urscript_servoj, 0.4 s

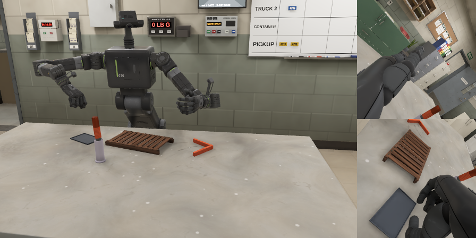R joints 88 56 -83 106 104 -59 -29, 457 -159 162, 0 0 -100, 27 96 0, 13, tips 17 26 107, 17 67 108, 6 43 74, -10 41 66, -21 39 59. L joints 36 41 7 66 119 -60 14, 596 396 270, 23 -97 8, -97 -24 -8, 0, tips 64 -96 80, 23 -81 105, 5 -84 111, -13 -78 105, -32 -69 91. Torso joints 248. Base. Camera 1930 635 618, -94 -16 -31, -16 99 -1
servoj([1.5372, 0.9740, -1.4454, 1.8535, 1.8068, -1.0329, -0.5028]) # right
rq_move(219) # right
set_thumb([0.017, 0.026, 0.107]) # right
set_index([0.017, 0.067, 0.108]) # right
set_middle([0.006, 0.043, 0.074]) # right
set_ring([-0.010, 0.041, 0.066]) # right
set_little([-0.021, 0.039, 0.059]) # right
servoj([0.6314, 0.7124, 0.1249, 1.1490, 2.0744, -1.0528, 0.2359]) # left
rq_move(255) # left
set_thumb([0.064, -0.096, 0.080]) # left
set_index([0.023, -0.081, 0.105]) # left
set_middle([0.005, -0.084, 0.111]) # left
set_ring([-0.013, -0.078, 0.105]) # left
set_little([-0.032, -0.069, 0.091]) # left
set_torso([0.248])
set_base([0.000, 0.000, 0.0000])

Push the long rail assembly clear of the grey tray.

servoj([1.5453, 1.0072, -1.4216, 1.8340, 1.8490, -1.0794, -0.5513]) # right
rq_move(180) # right
set_thumb([0.016, 0.017, 0.107]) # right
set_index([0.016, 0.077, 0.108]) # right
servoj([0.6320, 0.7121, 0.1245, 1.1474, 2.0744, -1.0531, 0.2352]) # left
set_thumb([0.063, -0.096, 0.080]) # left
set_index([0.023, -0.080, 0.104]) # left
set_middle([0.005, -0.083, 0.110]) # left
